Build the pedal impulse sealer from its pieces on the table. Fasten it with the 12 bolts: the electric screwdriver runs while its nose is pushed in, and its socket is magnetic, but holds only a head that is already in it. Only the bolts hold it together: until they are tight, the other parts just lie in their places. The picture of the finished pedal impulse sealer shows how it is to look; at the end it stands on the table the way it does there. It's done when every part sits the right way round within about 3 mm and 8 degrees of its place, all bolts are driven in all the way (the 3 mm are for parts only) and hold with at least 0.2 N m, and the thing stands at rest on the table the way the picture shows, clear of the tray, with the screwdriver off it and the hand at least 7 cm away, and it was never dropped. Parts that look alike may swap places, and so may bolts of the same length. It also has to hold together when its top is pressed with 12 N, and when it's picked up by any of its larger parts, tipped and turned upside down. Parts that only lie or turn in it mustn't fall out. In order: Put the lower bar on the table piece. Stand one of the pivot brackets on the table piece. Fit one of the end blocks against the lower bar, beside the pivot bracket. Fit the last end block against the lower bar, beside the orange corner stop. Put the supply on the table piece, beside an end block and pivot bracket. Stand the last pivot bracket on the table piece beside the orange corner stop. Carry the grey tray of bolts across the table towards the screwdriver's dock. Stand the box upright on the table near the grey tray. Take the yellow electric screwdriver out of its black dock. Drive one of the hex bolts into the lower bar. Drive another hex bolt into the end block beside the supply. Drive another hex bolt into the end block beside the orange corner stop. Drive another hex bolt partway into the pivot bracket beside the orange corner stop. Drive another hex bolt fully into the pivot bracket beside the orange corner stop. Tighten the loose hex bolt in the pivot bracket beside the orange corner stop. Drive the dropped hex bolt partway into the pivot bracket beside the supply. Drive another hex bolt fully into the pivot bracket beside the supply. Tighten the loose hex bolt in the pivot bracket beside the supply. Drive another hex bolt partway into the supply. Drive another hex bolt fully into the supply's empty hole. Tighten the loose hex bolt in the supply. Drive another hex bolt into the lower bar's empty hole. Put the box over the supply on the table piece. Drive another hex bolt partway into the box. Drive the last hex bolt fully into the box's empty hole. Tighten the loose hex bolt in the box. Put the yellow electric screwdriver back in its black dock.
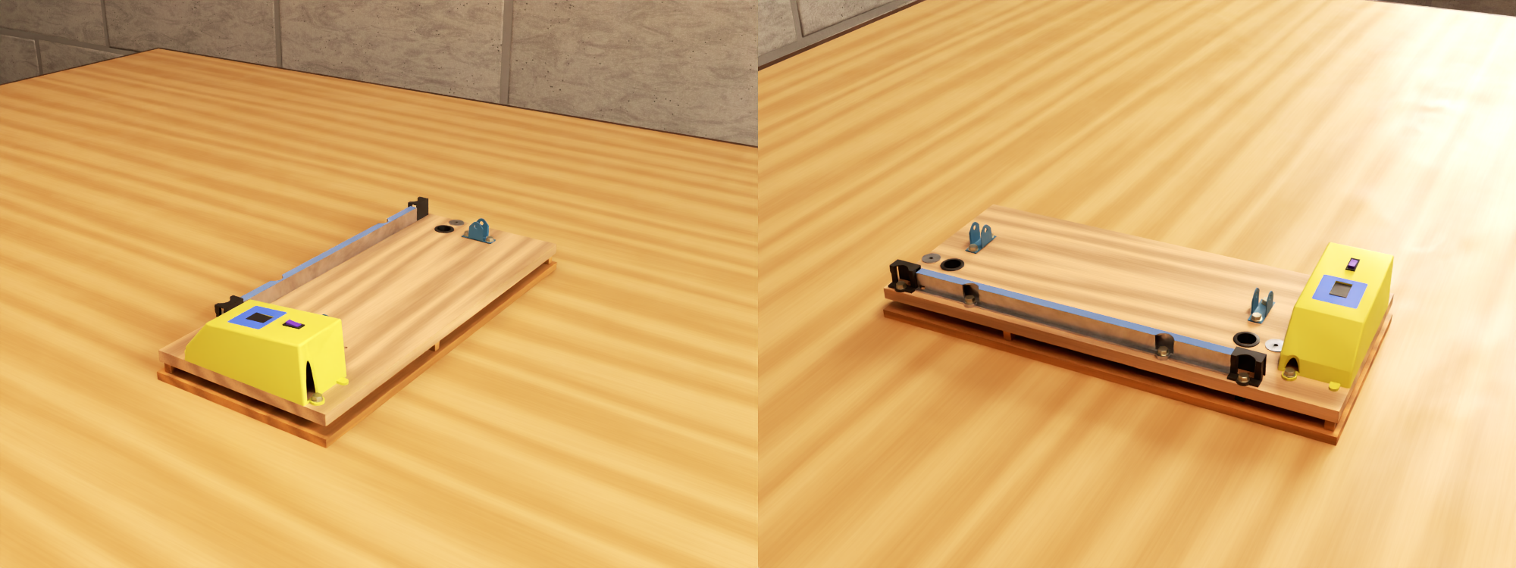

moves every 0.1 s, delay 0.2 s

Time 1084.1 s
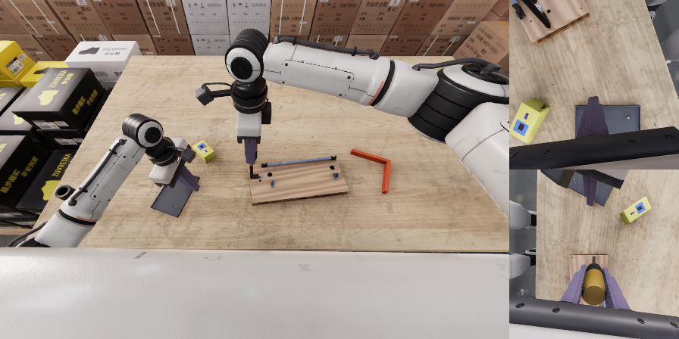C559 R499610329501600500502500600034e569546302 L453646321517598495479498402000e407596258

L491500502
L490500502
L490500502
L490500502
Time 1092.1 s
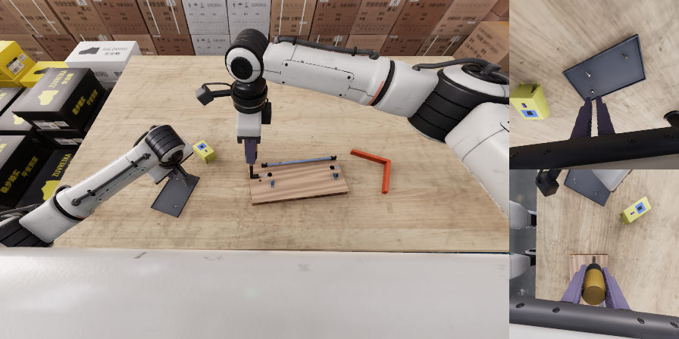C559 R499610329501600500502500600034e569546302 L433643332467591523439498421010e400588265

hold
hold
hold
hold
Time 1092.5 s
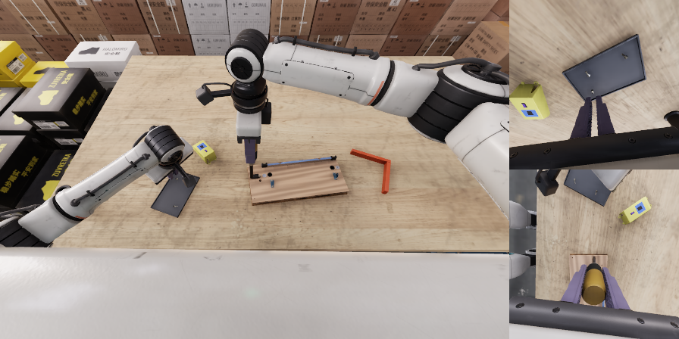C559 R499610329501600500502500600034e569546302 L433643332467591523439498421010e400587264

hold
hold
hold
hold
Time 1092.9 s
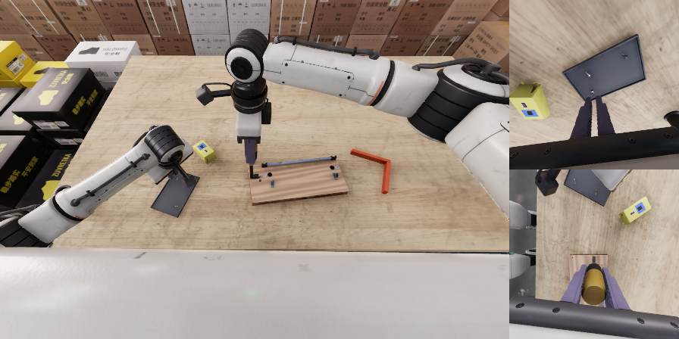C559 R499610329501600500502500600034e569546302 L433643332467591523439498421010e400587264

hold
hold
hold
hold
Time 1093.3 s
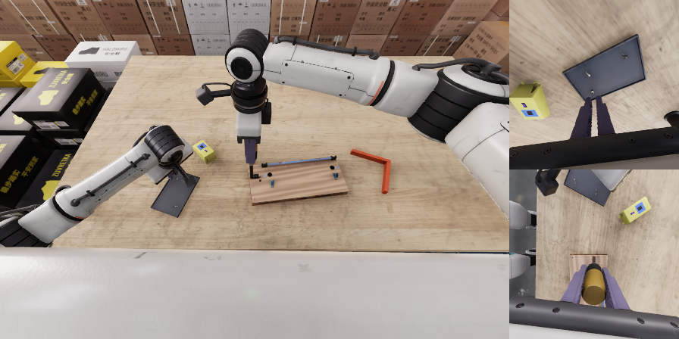C559 R499610329501600500502500600034e569546302 L433643332467591523439498421010e400587264

hold
hold
hold
hold
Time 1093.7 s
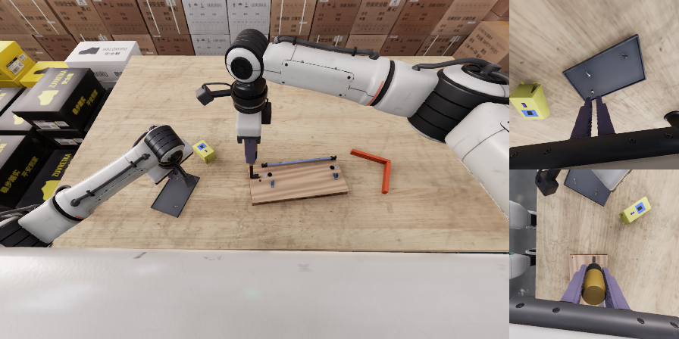C559 R499610329501600500502500600034e569546302 L433643332467591523439498421010e400587264

hold
hold
hold
hold
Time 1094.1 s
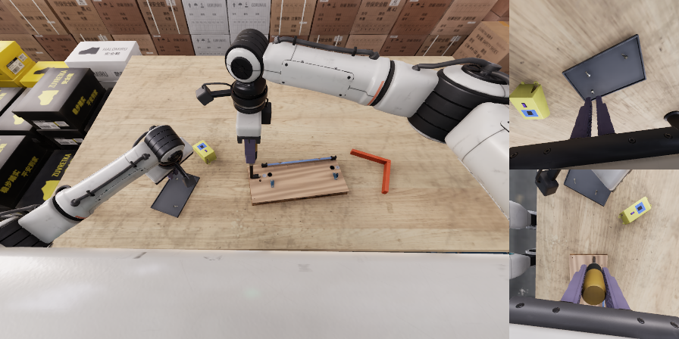C559 R499610329501600500502500600034e569546302 L433643332467591523439498421010e400587264

hold
hold
hold
hold
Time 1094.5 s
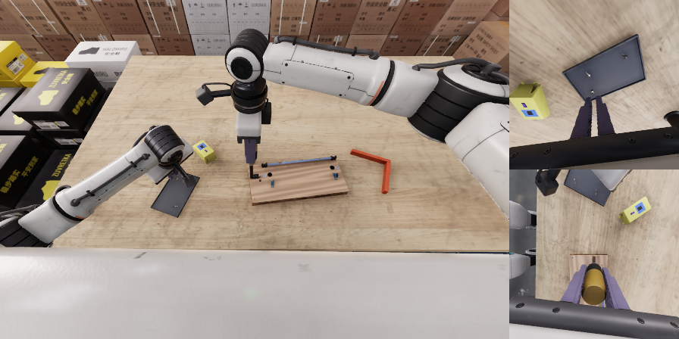C559 R499610329501600500502500600034e569546302 L433643332467591523439498421010e400587264

hold
hold
hold
L500501500
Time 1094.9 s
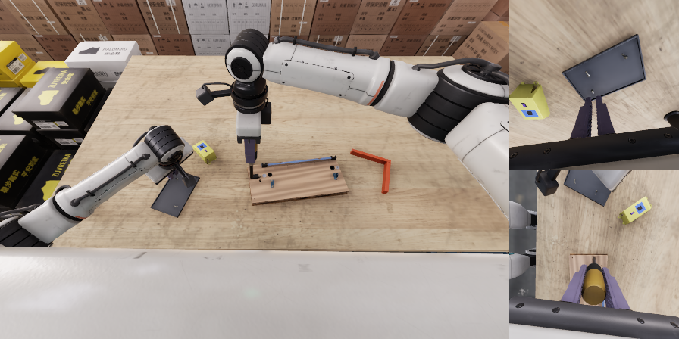C559 R499610329501600500502500600034e569546302 L433643332467591523439498421010e400587264

L500502500500499500500
L500504500
L500506500500498500500
L499508499500498500500
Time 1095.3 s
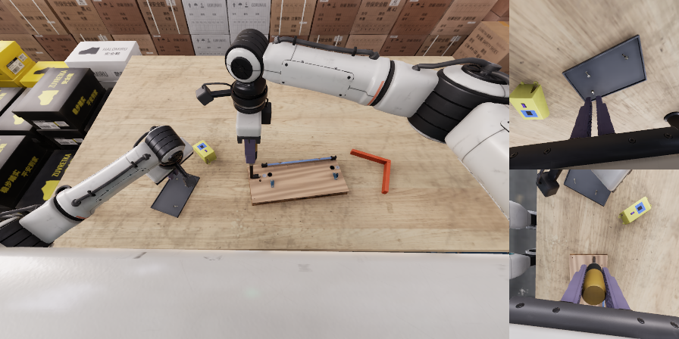C559 R499610329501600500502500600034e569546302 L433644333467591523439498420010e400588264

L500507499500498500500
L500505500
L500503500
hold
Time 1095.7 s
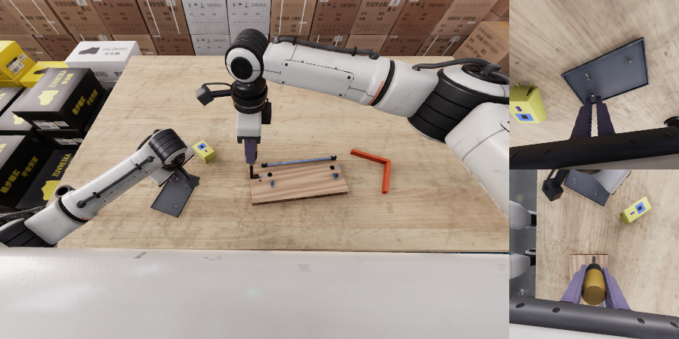C559 R499610329501600500502500600034e569546302 L433647332466591522442498419010e401589264

hold
hold
hold
L500501500500500500497
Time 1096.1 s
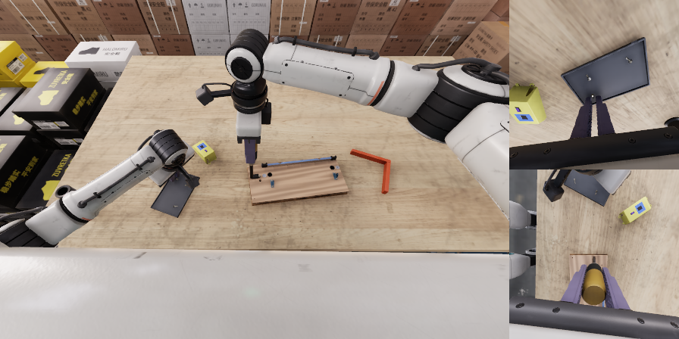C559 R499610329501600500502500600034e569546302 L433647332466591522442498419010e401589264

hold
hold
hold
hold
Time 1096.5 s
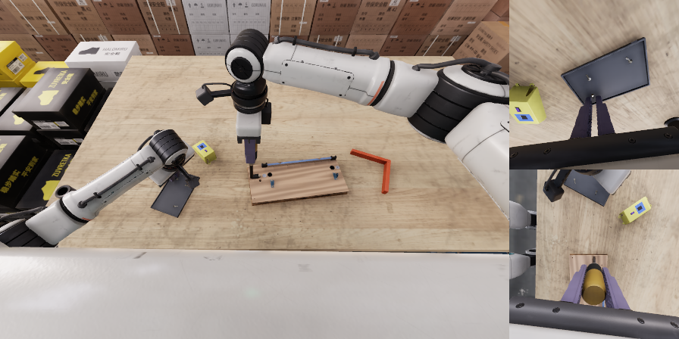C559 R499610329501600500502500600034e569546302 L433647332466591522442498419010e401589264

L500501500500500500497
Le498497503
hold
hold
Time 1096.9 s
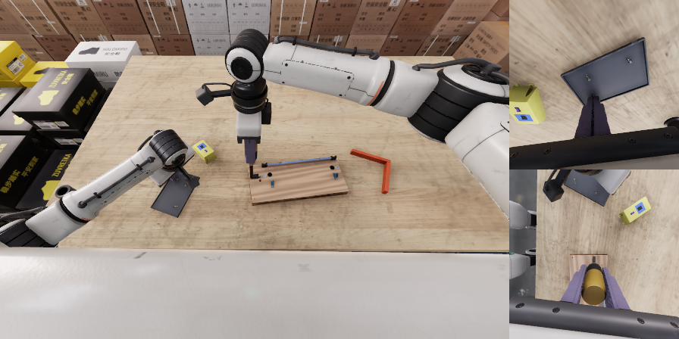C559 R499610329501600500502500600034e569546302 L433647332466591522442498419002e401589264

hold
L500501500500500500504
hold
hold
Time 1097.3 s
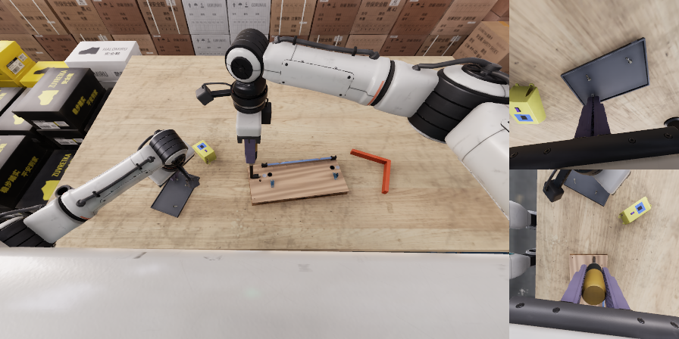C559 R499610329501600500502500600034e569546302 L433647332465591522442498419002e400588265

hold
hold
hold
hold
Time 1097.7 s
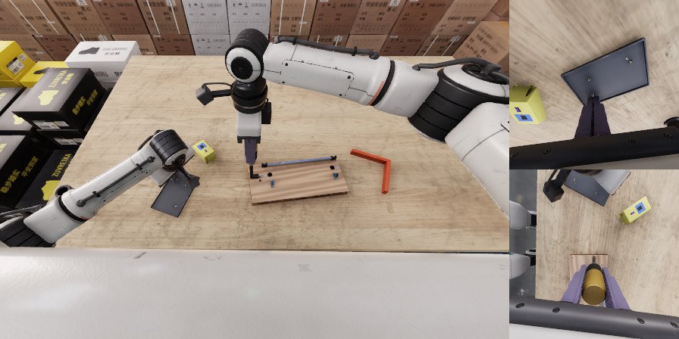C559 R499610329501600500502500600034e569546302 L433647332465591522442498419002e400588265

hold
hold
hold
hold
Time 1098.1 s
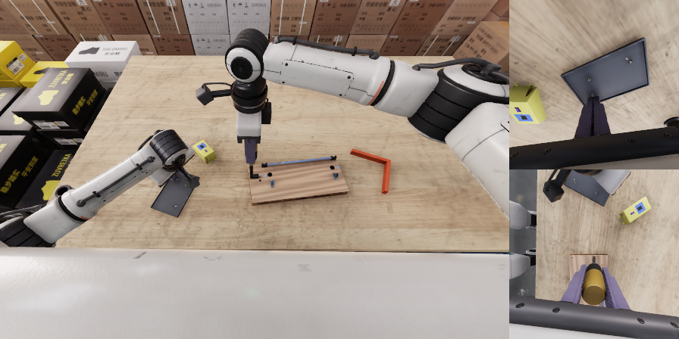C559 R499610329501600500502500600034e569546302 L433647332465591522442498419002e400588265

hold
hold
hold
hold
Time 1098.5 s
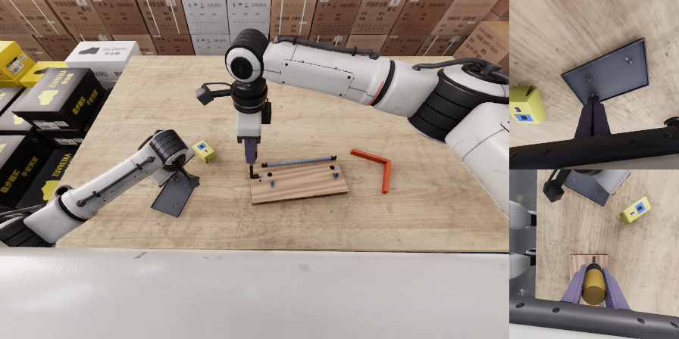C559 R499610329501600500502500600034e569546302 L433647332465591522442498419002e400588265

hold
hold
hold
hold
